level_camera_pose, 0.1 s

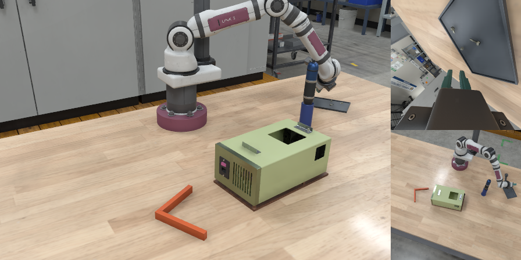R 481 537 1464, 20 56 81, -78 59 -21, 17. Camera 583, 0 44 90, 100 0 0
R620634616520556581422559479017

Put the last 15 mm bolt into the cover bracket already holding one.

R621634617528551581417555495017
